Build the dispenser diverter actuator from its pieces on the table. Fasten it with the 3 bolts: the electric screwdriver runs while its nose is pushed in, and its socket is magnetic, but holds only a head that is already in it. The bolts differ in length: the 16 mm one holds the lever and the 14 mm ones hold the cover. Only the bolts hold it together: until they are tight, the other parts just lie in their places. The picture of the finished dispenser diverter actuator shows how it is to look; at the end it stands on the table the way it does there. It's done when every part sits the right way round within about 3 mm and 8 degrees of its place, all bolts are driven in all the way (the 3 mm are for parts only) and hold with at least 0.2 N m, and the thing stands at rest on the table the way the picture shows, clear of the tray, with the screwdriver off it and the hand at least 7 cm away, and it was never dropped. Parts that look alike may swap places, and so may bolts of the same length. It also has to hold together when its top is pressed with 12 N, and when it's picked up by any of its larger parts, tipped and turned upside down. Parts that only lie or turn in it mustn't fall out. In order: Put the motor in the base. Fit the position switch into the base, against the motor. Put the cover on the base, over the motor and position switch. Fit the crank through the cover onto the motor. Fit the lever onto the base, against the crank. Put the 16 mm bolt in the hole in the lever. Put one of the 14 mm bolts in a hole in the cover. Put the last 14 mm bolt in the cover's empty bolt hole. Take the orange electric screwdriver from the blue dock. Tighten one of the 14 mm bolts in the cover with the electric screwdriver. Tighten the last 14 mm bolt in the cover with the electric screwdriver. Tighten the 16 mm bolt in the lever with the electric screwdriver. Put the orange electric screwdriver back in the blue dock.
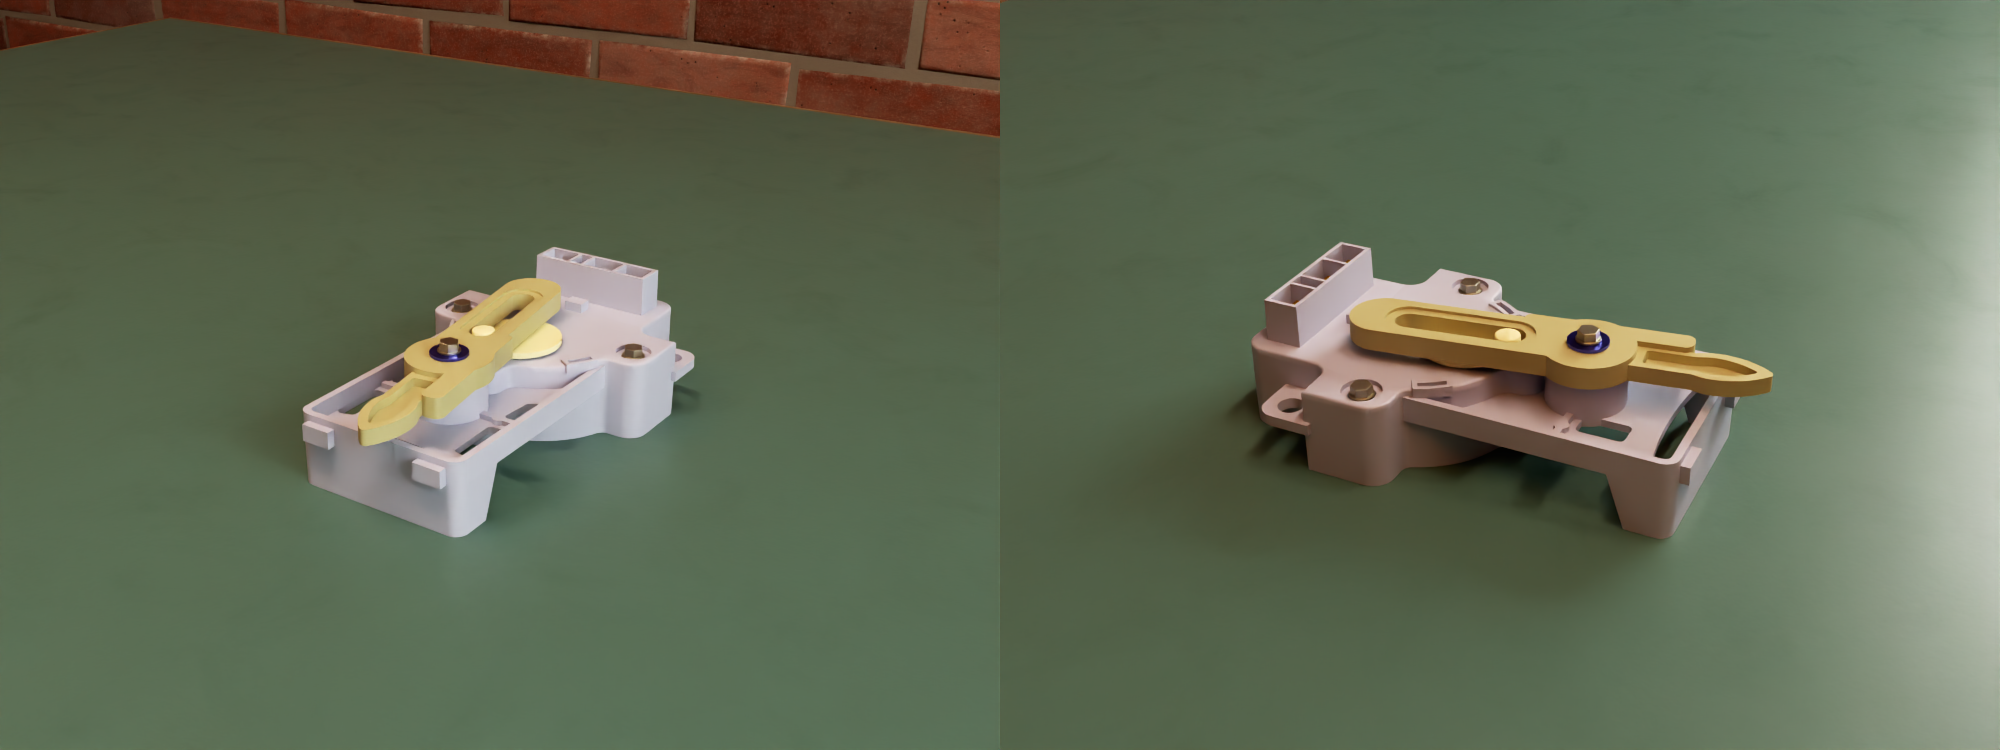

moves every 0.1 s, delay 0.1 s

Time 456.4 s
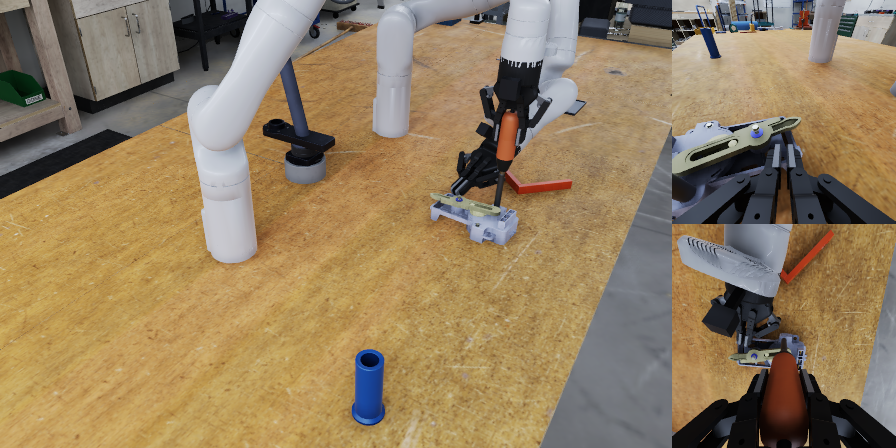C534 R583626512500600499584500446034e508521507 L564663525428546448441499581006e630559607

R499510500
hold
hold
R499510500
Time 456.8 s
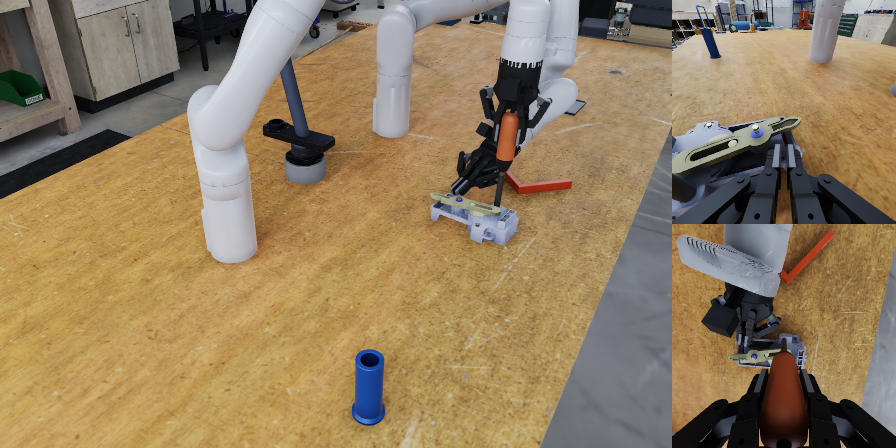C534 R583626512500600499584500446034e508521507 L564663525428546448441499581006e630559607

hold
R499510500
hold
R499510500
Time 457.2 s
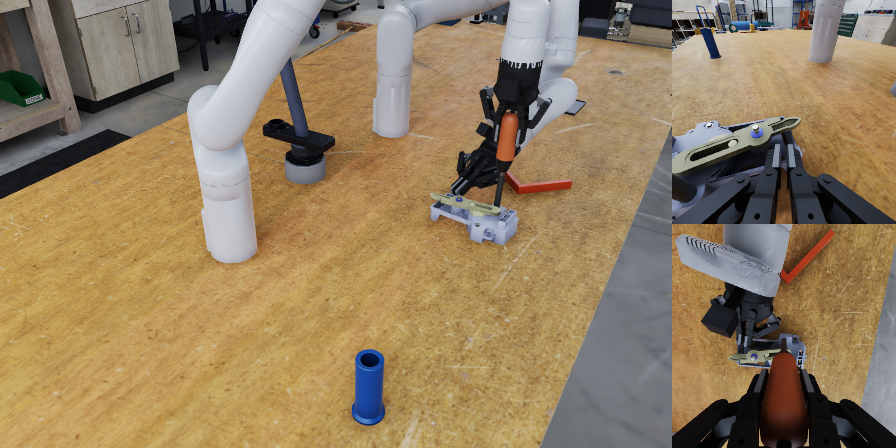C534 R583626512500600499584500446034e508521507 L564663525428546448441499581006e630559607

hold
hold
hold
R499510500
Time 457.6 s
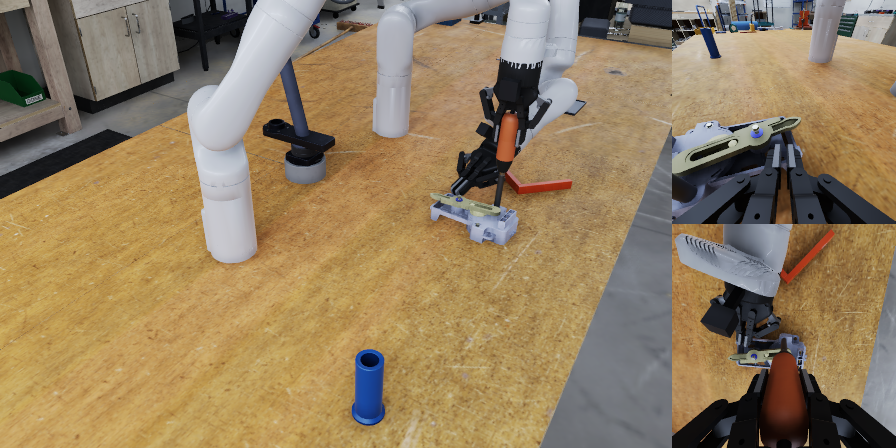C534 R583626512500600500584500446034e508521507 L564663525428546448441499581006e630559607

hold
hold
R499511500
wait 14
R499510500
hold
hold
hold
Re501503507
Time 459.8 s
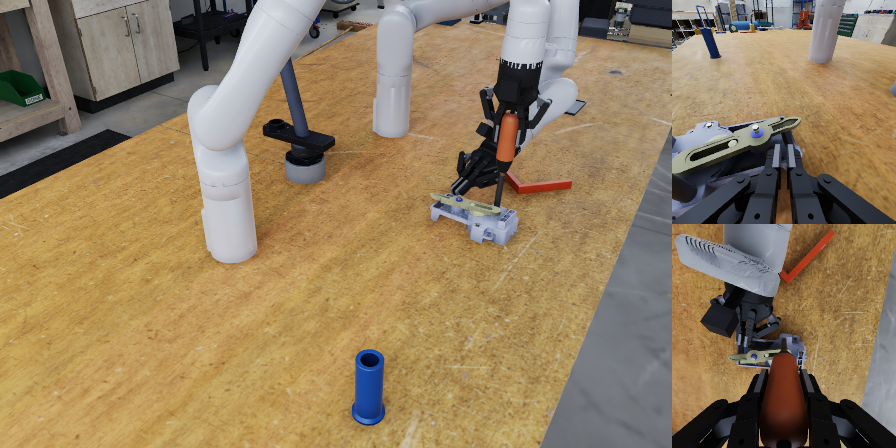C534 R583626512500600500584500446034e508521507 L564663525428546448441499581006e630559607

hold
hold
hold
hold
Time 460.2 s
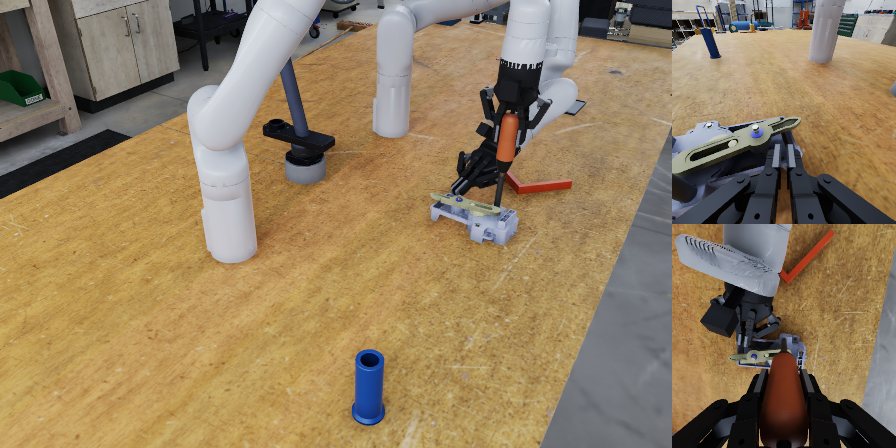C534 R583626512500600500584500446034e508521509 L564663525428546448441499581006e630559607

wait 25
R499509501
R499507501
R499503501
R498499500
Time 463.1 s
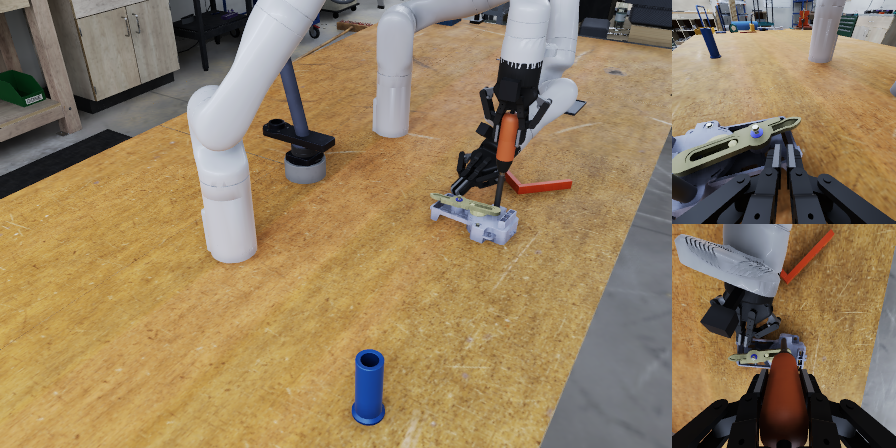C534 R583626512500600499584500446034e508521509 L564663525428546448441499581006e630559607

R498492500
R498486500
R496479500
R492475501
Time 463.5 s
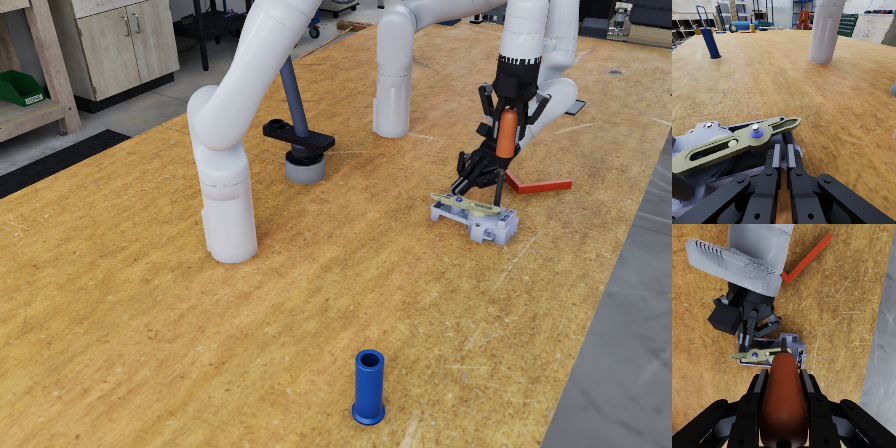C534 R582623512501600500584499446034e507520509 L564663525428546448441499581006e630559607

R486482501
R480486503
R474492503
R470498503
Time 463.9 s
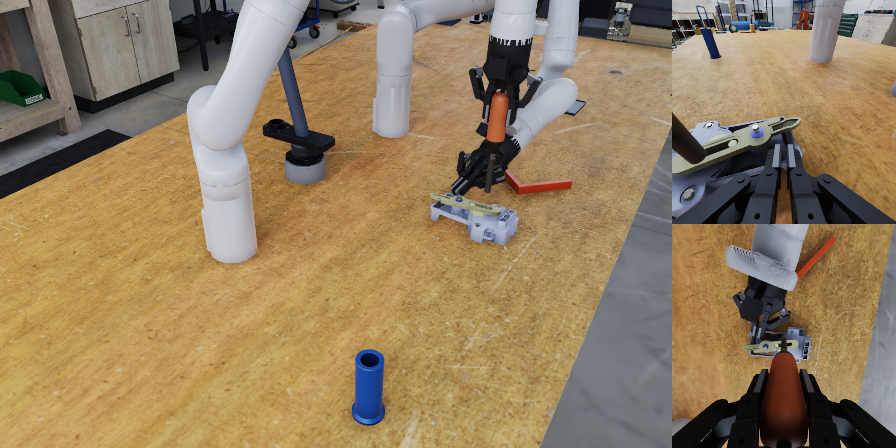C534 R575616513500600500584500446034e501515508 L564663525428546448441499581006e630559607

R472501503
R477502503
R484503502
R490504501
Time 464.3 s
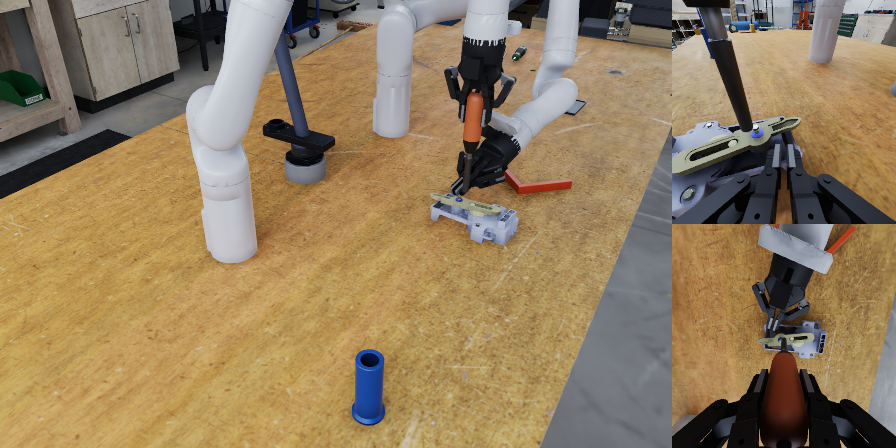C534 R564617515500600500584499446034e491510507 L564663525428546448441499581006e630559607

R496504500
R499503500
hold
hold
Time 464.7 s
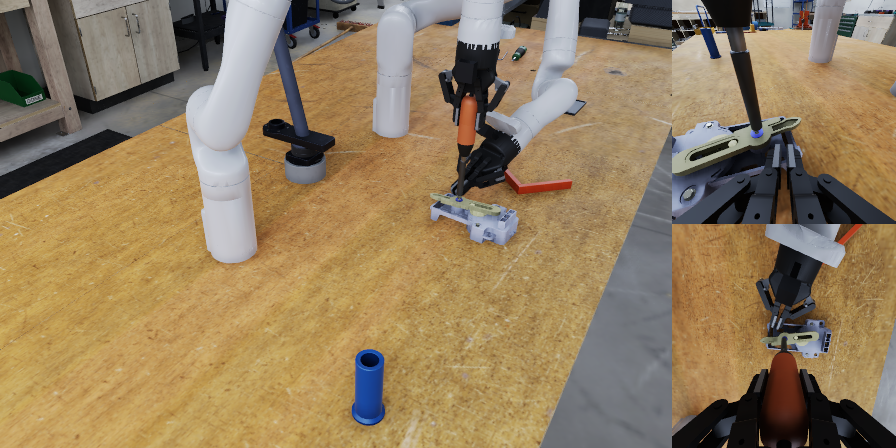C534 R563619515500600500584500446034e490509507 L564663525428546448441499581006e630559607

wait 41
R500499499
R500499498
hold
R500499499
hold
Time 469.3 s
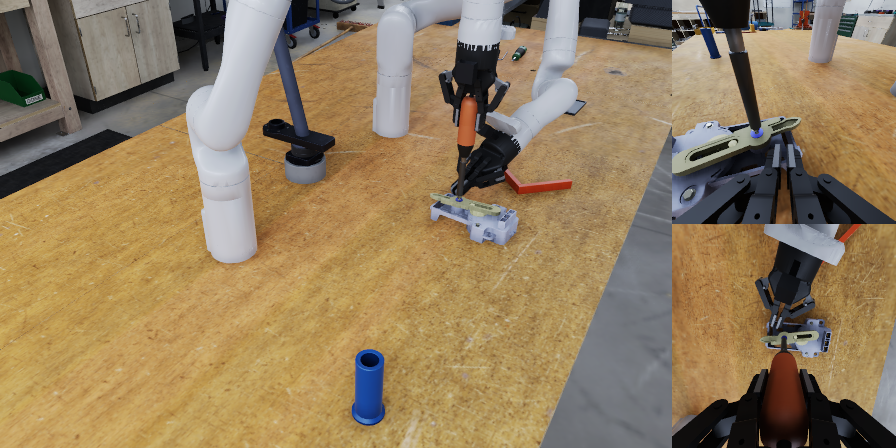C534 R563619514500600500584500446034e490509507 L564663525428546448441499581006e630559607

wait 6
R500500500
R500502500
R500505500
R500506500
R500509500
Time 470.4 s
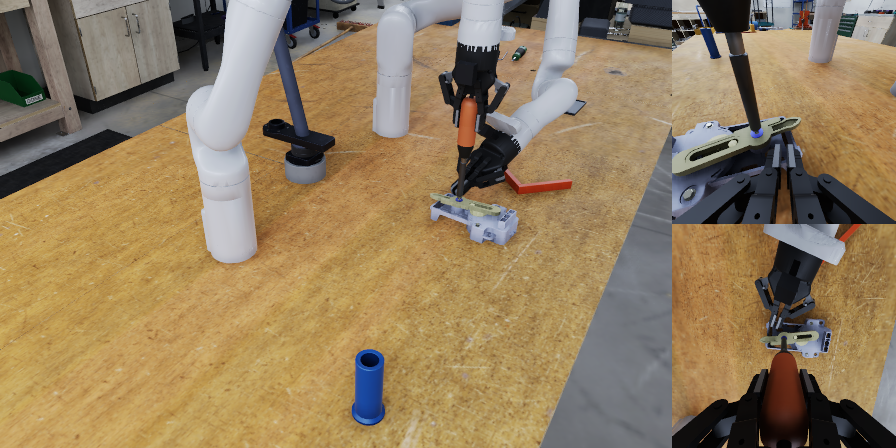C534 R563619514500600500584500446034e490509507 L564663525428546448441499581006e630559607

R499509500
R500508500
R499506500
R500508500
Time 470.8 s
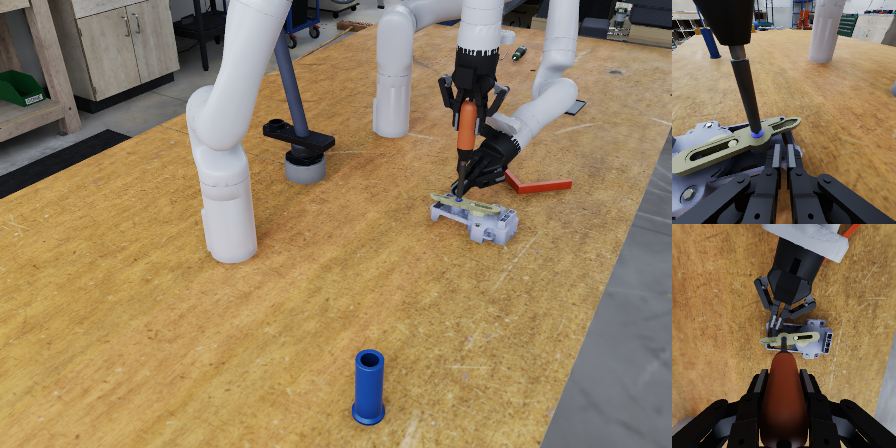C534 R563621514500600500584500446034e490510507 L564663525428546448441499581006e630559607

R499508500
R499509500
R499509500
R499510500
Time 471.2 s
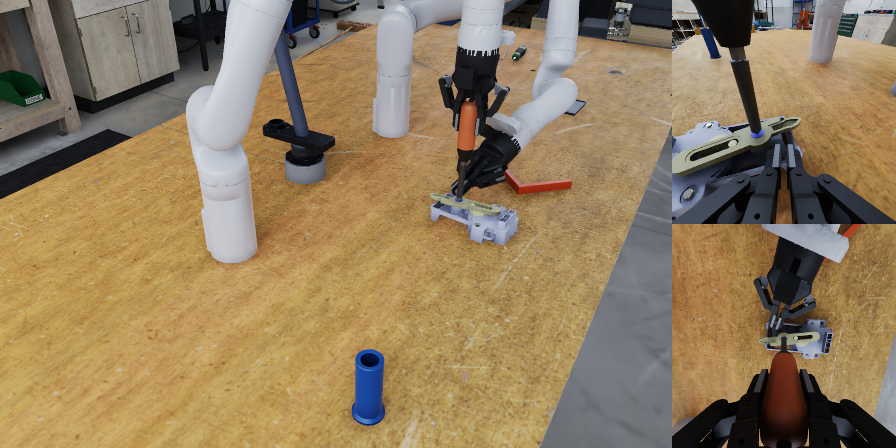C534 R563621514500600500584500446034e491510507 L564663525428546448441499581006e630559607

hold
hold
R499510500
hold
